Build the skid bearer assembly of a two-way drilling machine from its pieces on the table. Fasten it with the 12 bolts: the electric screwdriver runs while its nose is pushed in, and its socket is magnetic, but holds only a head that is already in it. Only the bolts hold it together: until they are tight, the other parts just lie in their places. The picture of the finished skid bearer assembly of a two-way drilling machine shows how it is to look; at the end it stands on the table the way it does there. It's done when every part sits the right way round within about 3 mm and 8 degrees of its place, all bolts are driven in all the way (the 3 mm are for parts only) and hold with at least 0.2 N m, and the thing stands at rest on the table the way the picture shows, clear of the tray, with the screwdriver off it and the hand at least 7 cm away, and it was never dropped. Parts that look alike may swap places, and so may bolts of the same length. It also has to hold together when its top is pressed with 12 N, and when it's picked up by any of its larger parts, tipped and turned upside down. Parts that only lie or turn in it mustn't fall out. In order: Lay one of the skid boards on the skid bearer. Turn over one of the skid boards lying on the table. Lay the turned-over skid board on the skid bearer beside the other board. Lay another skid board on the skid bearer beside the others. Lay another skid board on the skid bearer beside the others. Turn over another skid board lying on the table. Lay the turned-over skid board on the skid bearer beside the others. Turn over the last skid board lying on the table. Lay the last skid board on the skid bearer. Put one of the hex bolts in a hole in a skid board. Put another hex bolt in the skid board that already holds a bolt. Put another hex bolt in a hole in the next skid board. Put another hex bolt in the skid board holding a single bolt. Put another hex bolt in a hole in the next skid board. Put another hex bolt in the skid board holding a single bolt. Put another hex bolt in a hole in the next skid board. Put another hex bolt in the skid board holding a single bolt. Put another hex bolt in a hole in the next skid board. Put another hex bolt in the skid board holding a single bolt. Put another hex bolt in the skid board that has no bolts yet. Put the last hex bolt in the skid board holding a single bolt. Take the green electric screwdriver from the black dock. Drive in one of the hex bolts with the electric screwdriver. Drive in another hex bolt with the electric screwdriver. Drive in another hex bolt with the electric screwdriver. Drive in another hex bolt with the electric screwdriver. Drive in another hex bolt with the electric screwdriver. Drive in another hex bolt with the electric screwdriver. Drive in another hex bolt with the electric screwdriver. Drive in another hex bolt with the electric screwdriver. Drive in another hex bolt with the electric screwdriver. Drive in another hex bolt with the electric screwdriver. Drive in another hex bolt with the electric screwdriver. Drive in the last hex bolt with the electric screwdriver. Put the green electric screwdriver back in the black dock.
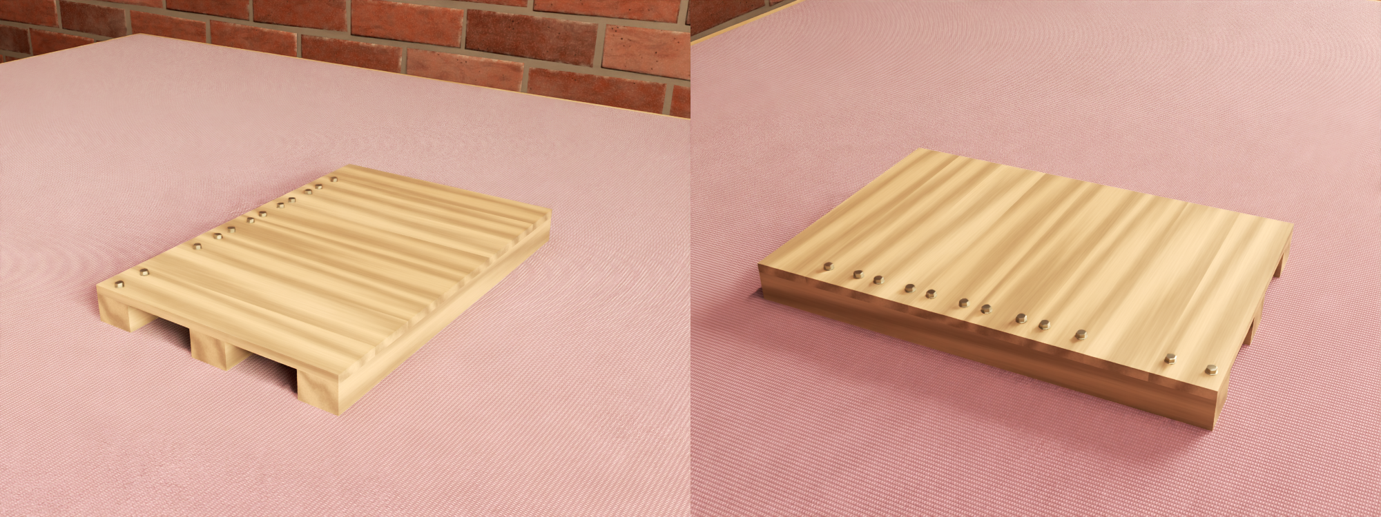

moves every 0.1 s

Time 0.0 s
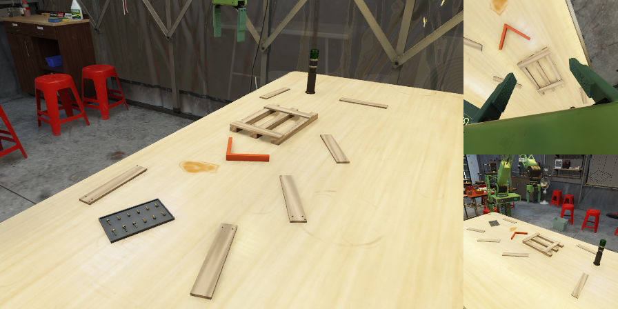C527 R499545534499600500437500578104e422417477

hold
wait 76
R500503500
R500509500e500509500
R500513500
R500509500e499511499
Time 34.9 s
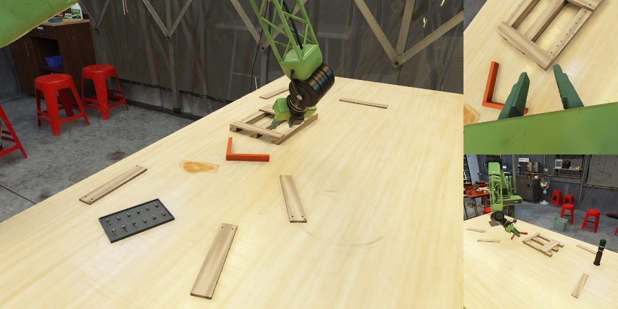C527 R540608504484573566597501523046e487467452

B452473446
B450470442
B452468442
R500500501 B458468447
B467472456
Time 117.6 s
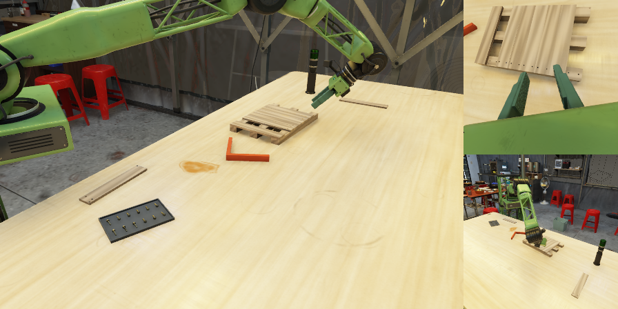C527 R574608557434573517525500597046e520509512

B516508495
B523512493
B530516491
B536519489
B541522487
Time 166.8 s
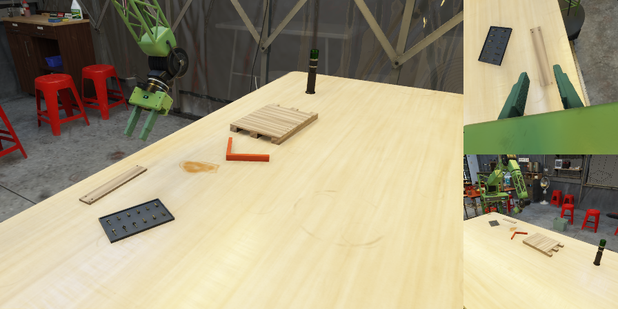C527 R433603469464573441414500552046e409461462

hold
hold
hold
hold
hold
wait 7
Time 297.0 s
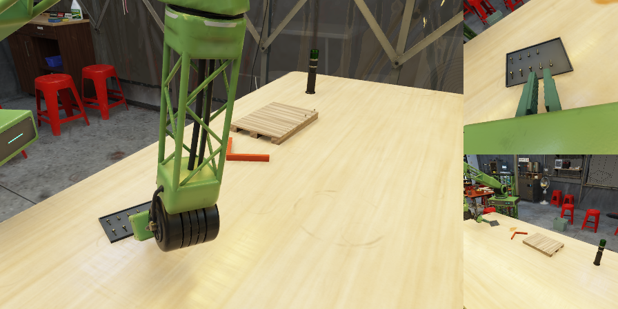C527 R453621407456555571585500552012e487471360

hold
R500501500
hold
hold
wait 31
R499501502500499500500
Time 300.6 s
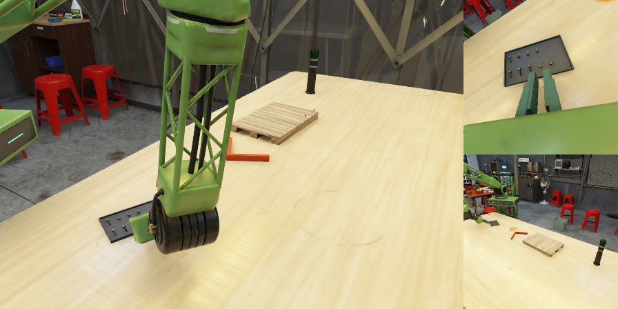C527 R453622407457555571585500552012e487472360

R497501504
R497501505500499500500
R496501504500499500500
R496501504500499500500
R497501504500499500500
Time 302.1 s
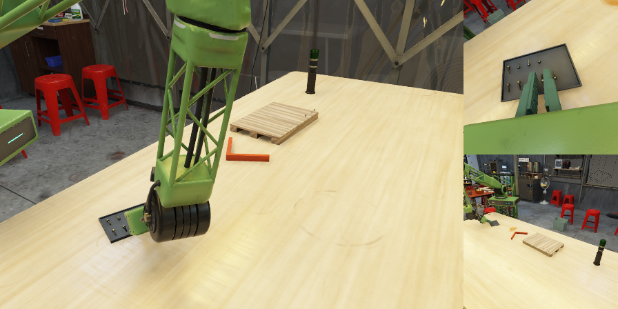C527 R449624414455555570584500554012e490474366

R500505500
R500504500
R500503500
R500504500
R500504500
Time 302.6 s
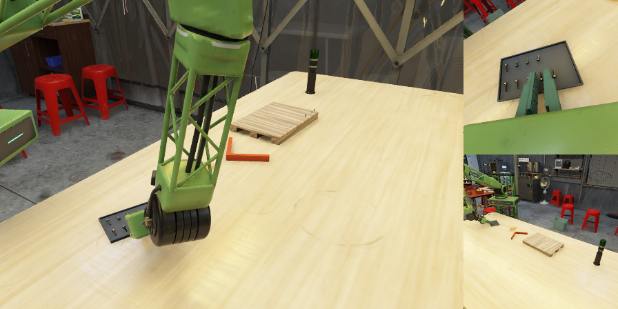C527 R449626414455555570584500554012e491477366

R500500500
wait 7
R500501500500500500488
hold
hold
hold
hold
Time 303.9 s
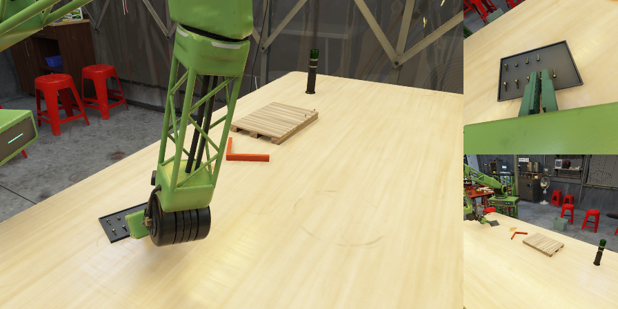C527 R449626414455555570584500554006e491477366

hold
hold
hold
hold
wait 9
R501494501
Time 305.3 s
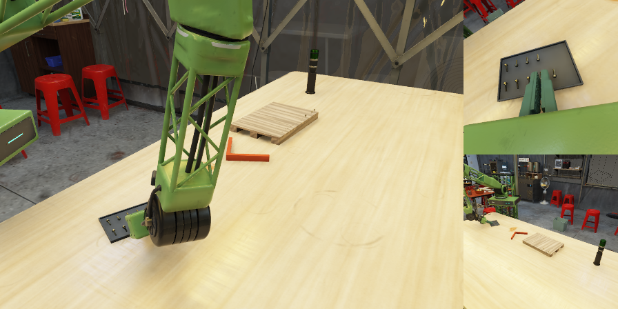C527 R449626414455555570584500554005e491477366

R502483501
R510476504500495494500
R523477508501488484500
R534481513502484478500
R539483514503483476500
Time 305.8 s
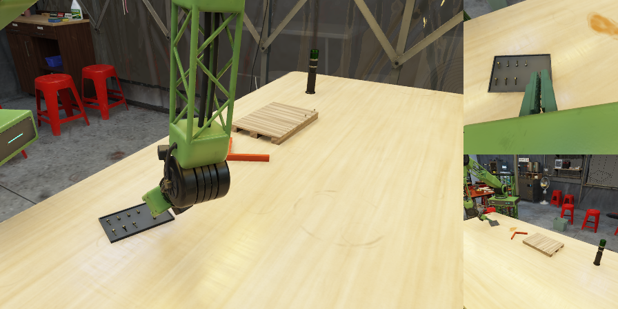C527 R460615418458565563571480568005e485461377

R541484514503482476500
R541487514502481476500
R542492515502481477500
R544496516503480478500
R545499517503479478500
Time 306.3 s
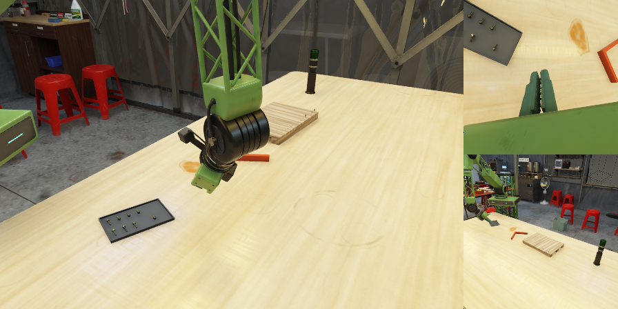C527 R483611425467578553528454585005e479448393

R545500517503479478500
R546502517502479479500
R547503517502479479500
R548503518502479479500
R548501518502479479500
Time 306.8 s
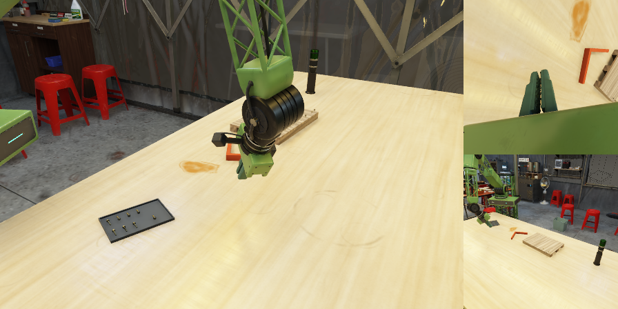C527 R508612435480587545474450583005e480448406

R548501518501479480500
R547501518500479480500
R548502518500479480500
R548502518500479481500
R549503517499479481500
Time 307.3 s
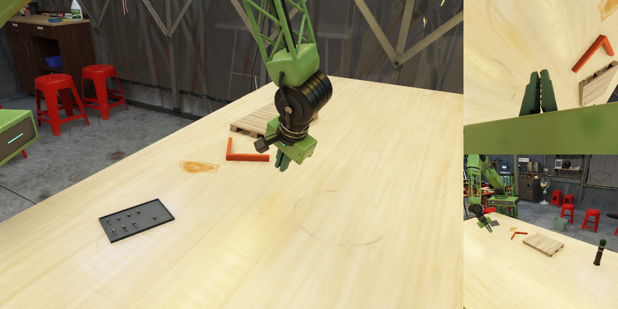C527 R535612444494591540429468562005e482452415

R549503517498479482500
R547504517497480483500
R543505516497482484500
R537505514498484486500
R531504512499487488500
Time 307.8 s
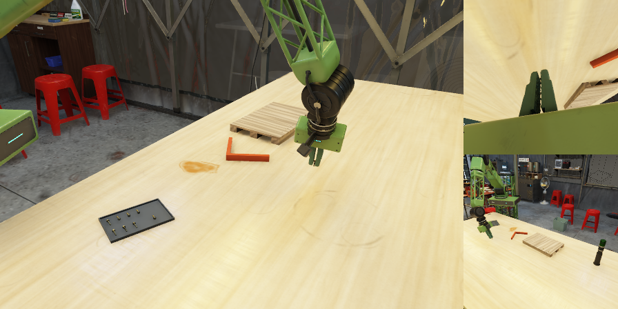C527 R558614453507593536406494534005e486459423

R521503508499491492500
R509502503
R502501500
hold
hold
B501501501
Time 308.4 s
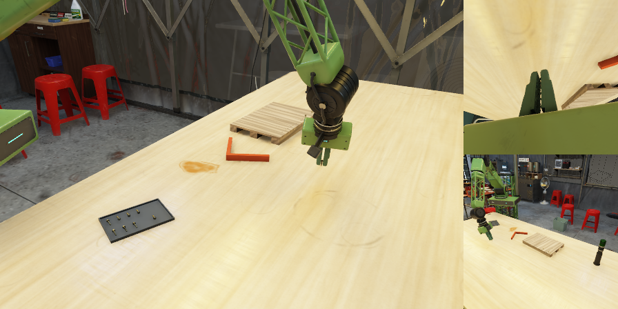C527 R562614454510593536404499529005e488461424

B504508507
B510520516
B517533527
B523543535
B528549541
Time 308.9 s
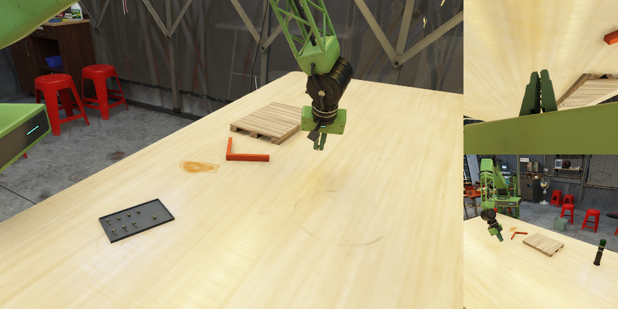C527 R565614483507593537402499522005e493461448

B531552544
B533551544
B533547542
B530541537
B525532529
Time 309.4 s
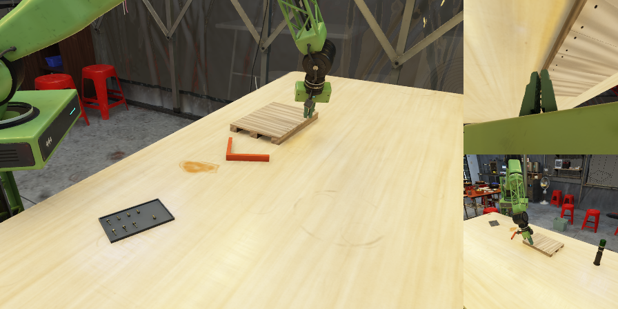C527 R569615545501593537400499506005e504461499

B518521520
B508509510
hold
hold
hold
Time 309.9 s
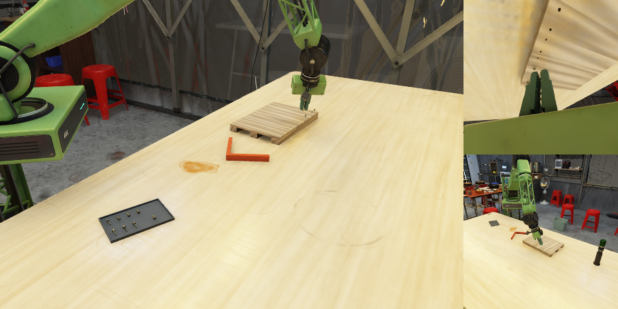C527 R569614559500593538400499503005e505461511

hold
hold
hold
hold
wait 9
R500502499
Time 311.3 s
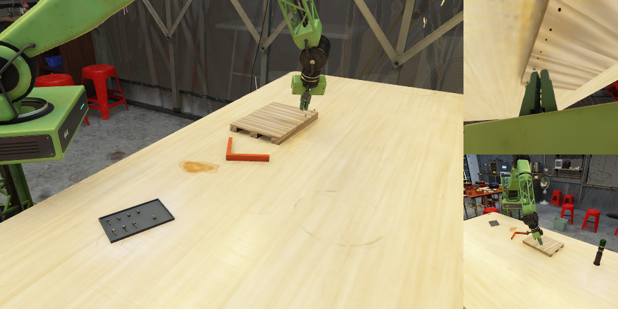C527 R569615560500593538400499503005e505461511

R500504497
R500505496
R500505496
R500505497
R500505498
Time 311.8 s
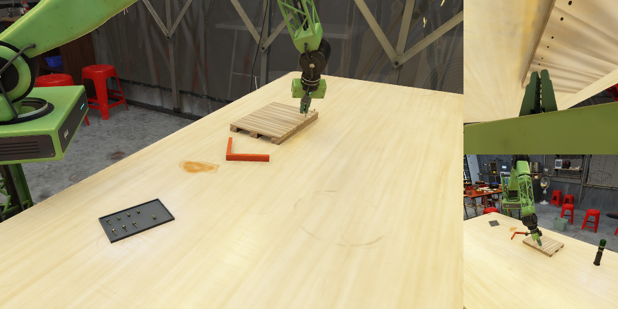C527 R569617558500593538400499503005e507463510

R500505498
R500505497
R500505497
R500505498
R500506499
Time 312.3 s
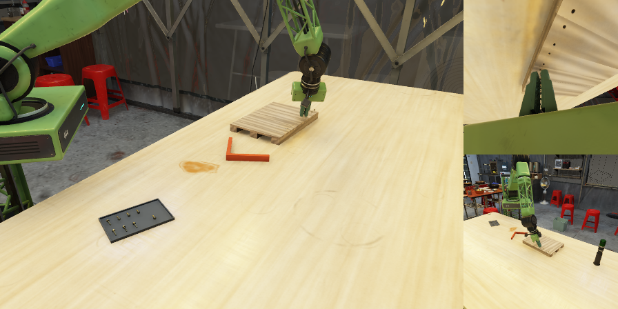C527 R569620557500593538400499503005e508464510

R500505500
R500503500
hold
R500501500
hold
R501501501
R500502501
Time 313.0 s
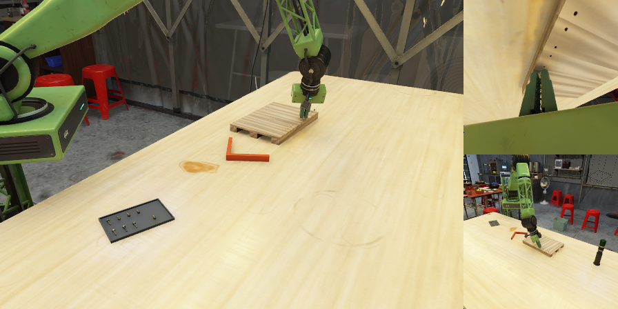C527 R569621557500593538400499503005e508466510

hold
hold
hold
R500501500
hold
R501501500
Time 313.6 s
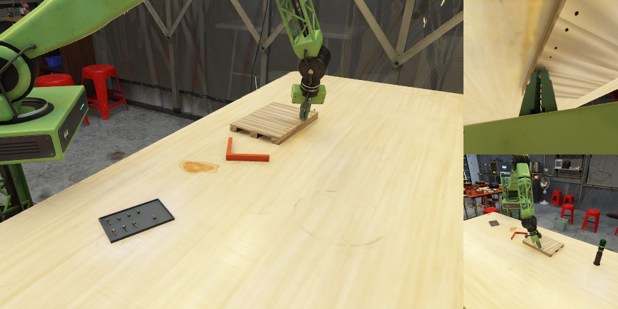C527 R569622557500593538400499503005e509466510

hold
R500501500
R500502500
R500503500
R500503500
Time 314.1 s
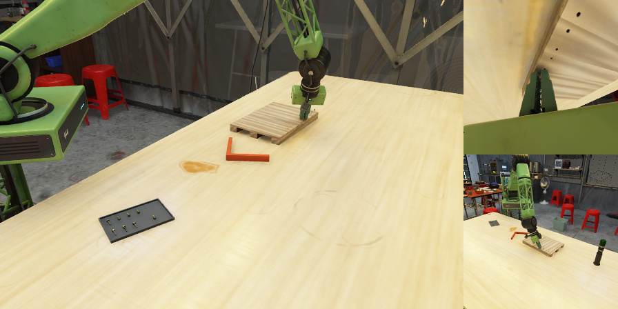C527 R569623557500593538400499503005e509467510

R500503500
R500503500
R500503500
R500500500
hold
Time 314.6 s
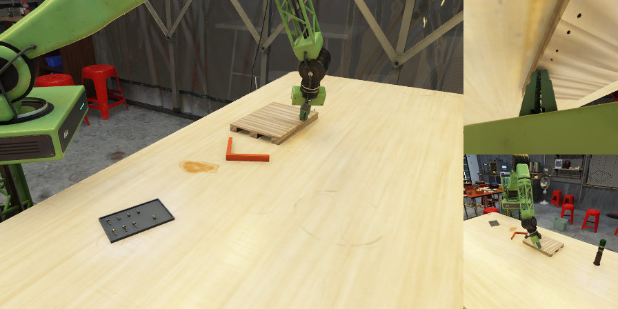C527 R569623557500593538400499503005e509467510

hold
hold
hold
hold
hold
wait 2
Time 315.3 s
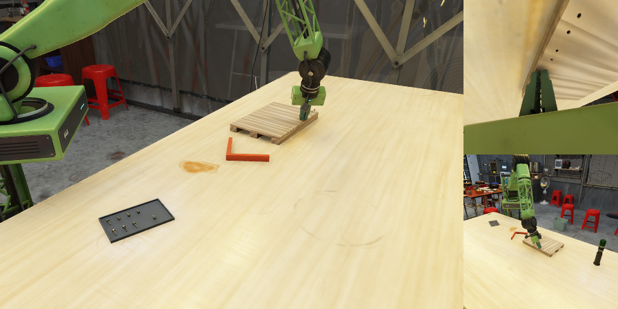C527 R569623557500593538400499503005e509467510

hold
hold
hold
hold
hold
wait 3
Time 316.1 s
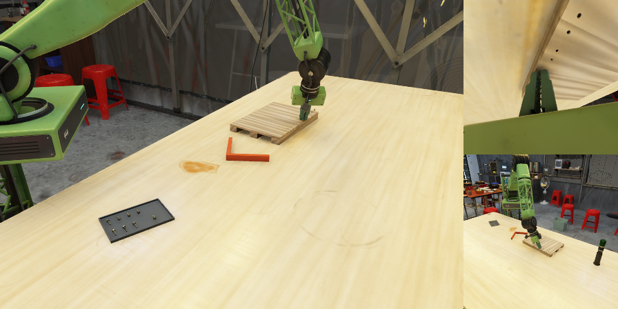C527 R569623557500593538400499503005e509467510

hold
hold
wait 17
R500500500500500500514
R500500500500500500506
hold
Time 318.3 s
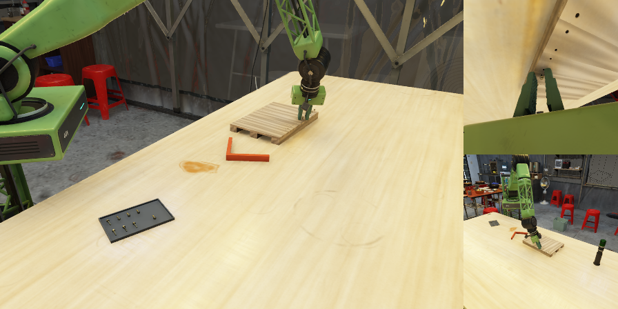C527 R569623557500593538400499503011e509467510

hold
hold
hold
R500500500
R500499500
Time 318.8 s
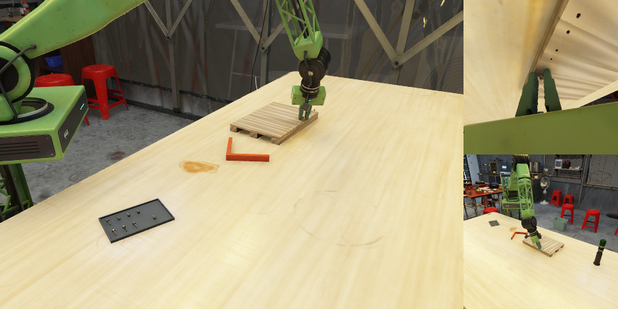C527 R569623557500593538400499503012e509467510

R499492499
R497480498500502501500
R487476490500508506500
R472483477499517514500
R462490469499523519500
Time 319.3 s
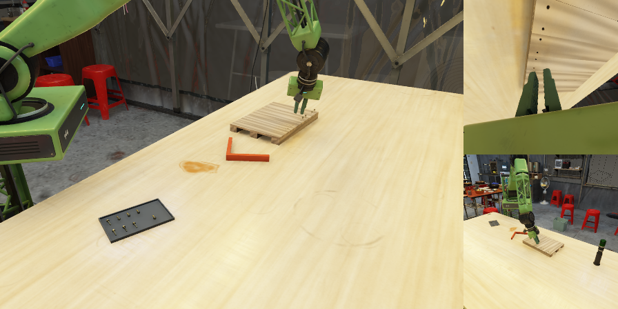C527 R561614550494593537403486520012e505459506

R458492467499525520500
R459493466498525520500
R459496466497524521500
R460498467496524521500
R460499468496525521500
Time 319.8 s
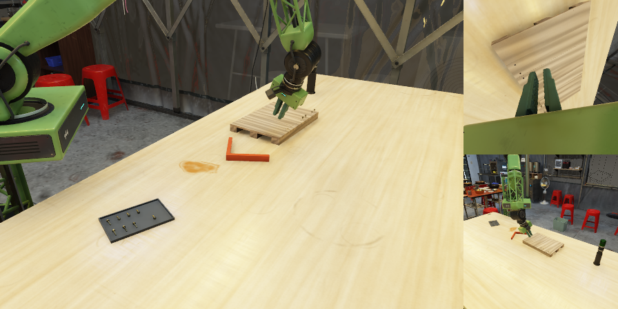C527 R539612532479589540433457560012e504451495

R460500468495524522500
R460500468495524522500
R461500469494524522500
R461499470494524522500
R462499471494523522500
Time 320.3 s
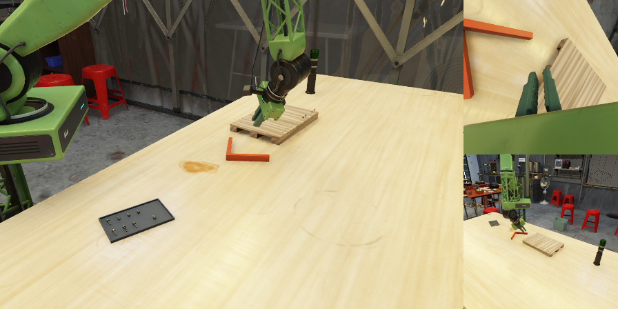C527 R517611516464582545486448584012e505449483

R462498471493523522500
R463498471493522522500
R464499472493522522500
R465501472492522523500
R465502473492521524500
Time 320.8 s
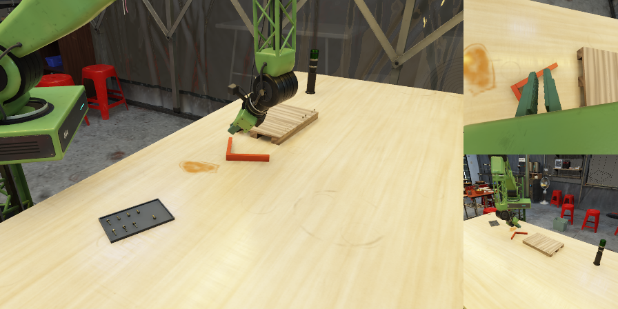C527 R497610501452571552541465584012e509451469

R467504473493520524500
R468505474493520523500
R470505477494518522500
R474505480494515520500
R483503486496511514500
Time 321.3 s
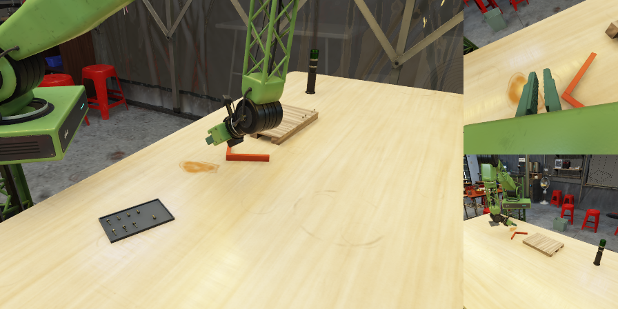C527 R481613489446557562574497567012e516460452

R492501494498505507500
hold
hold
hold
hold
R500500500
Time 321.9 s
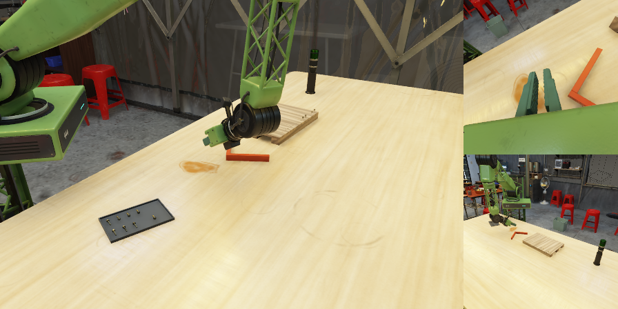C527 R480613489445556563576501565012e517462449

B498498498
B492491491
B483481481
B474470471
B467461464
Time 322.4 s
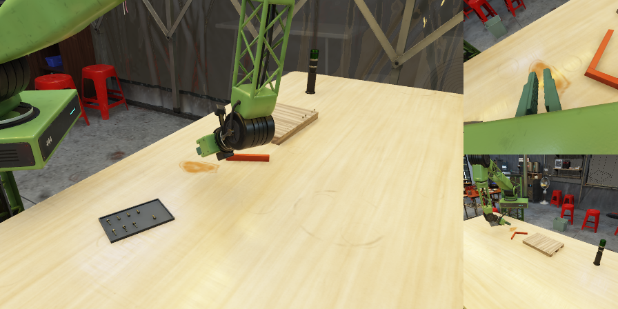C527 R477613474449556565579501562012e511462433

B463455459
B462452456
B464451456
B469453459
B475459464
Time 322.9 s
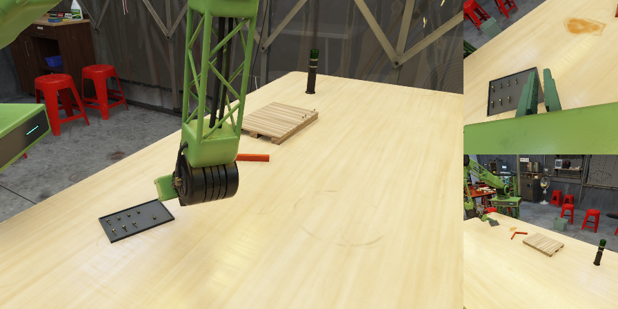C527 R462613422461555573588500547012e490462380

B481469472
B489480482
B496491493
hold
hold
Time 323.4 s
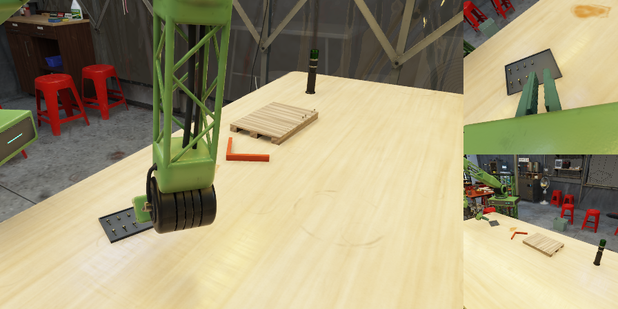C527 R458613409464556575590500543012e482462361

hold
hold
hold
hold
hold
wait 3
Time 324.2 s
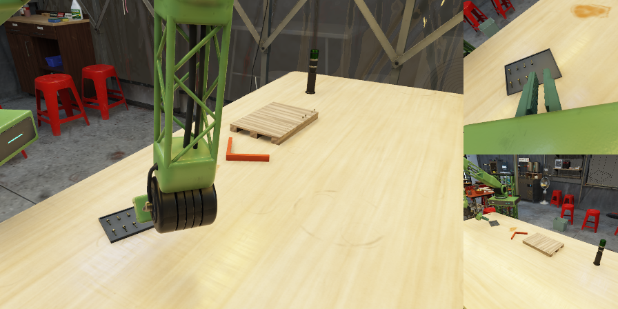C527 R458613409464556575590501543012e482462362

R500507500
R500519500
R500524501
R500522501
R500514501
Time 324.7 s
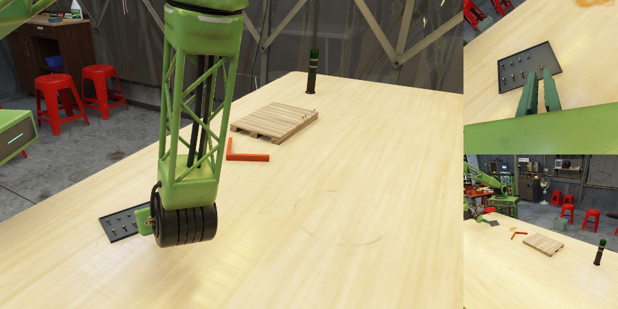C527 R458621410464555575590500543012e487471360

hold
hold
hold
hold
hold
hold
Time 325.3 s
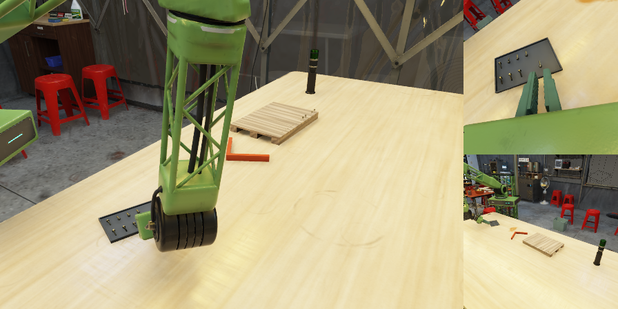C527 R458622410464556575590501543012e487472360

hold
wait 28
R499501502500499500500
R498501504
R497501505500498500500
R497500505
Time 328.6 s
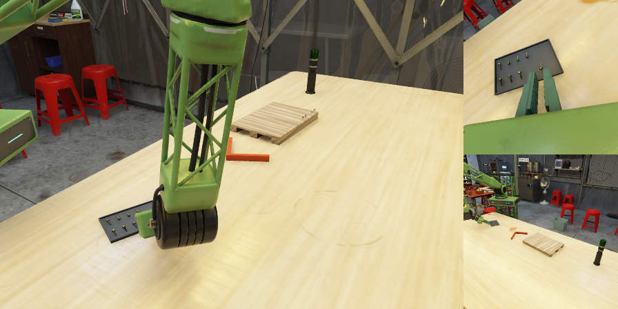C527 R457623411462556574589500545012e488473362

R497501505500499500500
R497501505
R497501505
R497501505
R498501505
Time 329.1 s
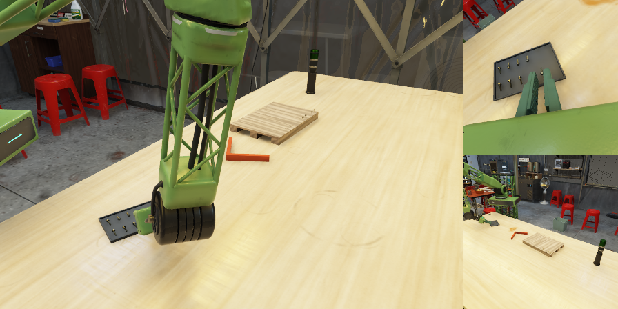C527 R455623414462556574589500546012e489473364

R498501505
R498501505
R498501505
R497501505
R497501505
